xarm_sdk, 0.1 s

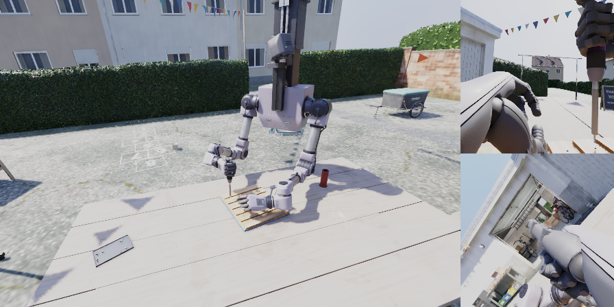R 453 -29 240, -44 90 3, 90 44 5, 0, tips 65 95 80, 21 35 64, 5 32 59, -11 30 56, -27 40 69. L 529 6 64, 11 -85 -51, -77 25 -58, 3, tips 15 -33 108, 22 -60 109, 5 -43 74, -11 -40 66, -27 -37 59. Base. Camera 1246 507 734, -73 -55 -41, -59 81 -5
right.set_servo_cartesian([453.1, -29.3, 239.6, 59.3, -86.3, -123.1])
right.set_gripper_position(0)
right.move_thumb(65.4, 95.2, 79.9)
right.move_index(21.0, 34.7, 63.8)
right.move_middle(5.0, 31.7, 58.7)
right.move_ring(-10.6, 29.8, 56.2)
right.move_little(-27.4, 40.2, 69.2)
left.set_servo_cartesian([528.9, 6.0, 63.6, -131.5, -39.0, -143.5])
left.set_gripper_position(27)
left.move_thumb(15.0, -33.5, 107.9)
left.move_index(22.0, -59.6, 109.3)
left.move_middle(5.0, -43.4, 73.9)
left.move_ring(-11.3, -40.0, 66.2)
left.move_little(-27.0, -37.3, 59.1)
base.move(0.0, 0.0, 0.0)

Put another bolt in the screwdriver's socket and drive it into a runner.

right.set_servo_cartesian([453.1, -29.3, 236.5, 63.8, -86.4, -127.6])
right.move_thumb(64.4, 95.8, 79.9)
right.move_index(21.0, 37.1, 61.0)
right.move_middle(5.0, 35.7, 56.4)
right.move_ring(-10.6, 31.1, 54.0)
right.move_little(-27.5, 40.8, 68.3)
left.set_servo_cartesian([529.1, 6.0, 63.7, -131.6, -38.9, -143.5])
left.set_gripper_position(29)
left.move_thumb(15.2, -32.8, 107.9)
left.move_index(22.3, -59.6, 109.3)
left.move_middle(5.0, -43.4, 74.0)
left.move_little(-27.2, -37.2, 59.1)
base.move(0.0, -0.1, 0.0)
